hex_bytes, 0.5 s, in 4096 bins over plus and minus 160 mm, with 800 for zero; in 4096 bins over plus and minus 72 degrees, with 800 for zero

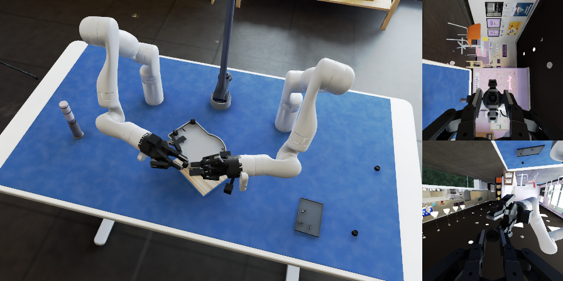R -91 985 625, 84 0 -55, 55 0 84, 22. L -33 986 597, -100 0 -8, 0 -100 0, 39. Camera 1309, 1 81 59, 100 -2 0

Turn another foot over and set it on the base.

800800800800800800FE97997FA8948008008008C1
